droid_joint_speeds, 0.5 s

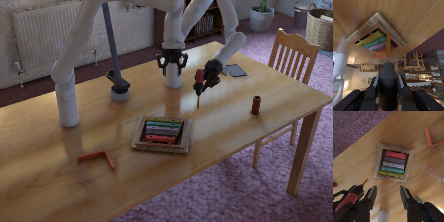R joints 54 29 23 64 -11 90 -68, 441 14 342, 0 0 -100, -56 -83 0, 51. L joints -29 31 -14 122 -65 61 -32, 446 184 213, 16 -85 -50, 98 18 1, 35. Camera 1621 -916 1126, -66 51 -55, 60 80 2

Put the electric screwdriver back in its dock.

[-0.30, -0.29, -0.04, 0.50, 0.12, -0.23, 0.74, 0.43, -0.25, 0.11, 0.19, -0.56, 0.39, 0.52, -0.25, 0.71]
